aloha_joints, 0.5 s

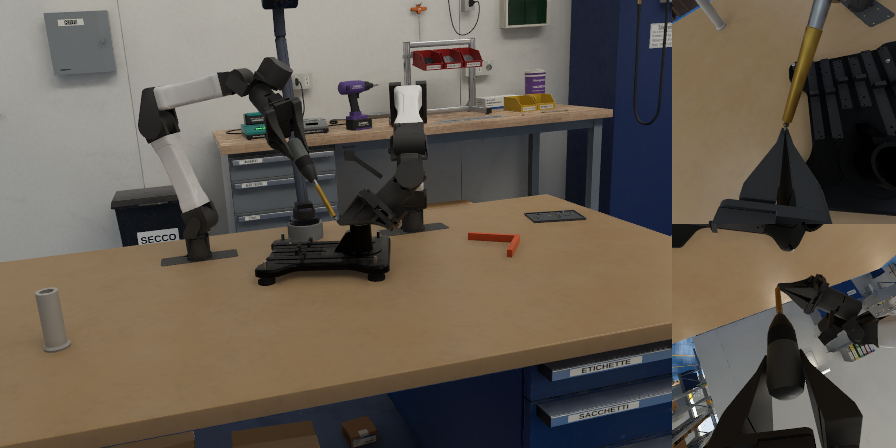R joints 60 -20 101 46 124 38, 286 -53 1044, 82 29 -50, -20 95 23, 37. L joints 21 24 89 52 45 78, 392 14 903, -8 -73 -68, -80 45 -39, 1. Camera 1686 -300 1251, -94 22 -26, 24 97 -6
[0.358, 0.426, 1.555, 0.902, 0.780, 1.368, 0.02, 1.052, -0.344, 1.761, 0.799, 2.172, 0.668, 0.50]

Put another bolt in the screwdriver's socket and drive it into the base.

[0.361, 0.417, 1.556, 0.904, 0.780, 1.376, 0.00, 1.052, -0.344, 1.761, 0.799, 2.172, 0.668, 0.37]
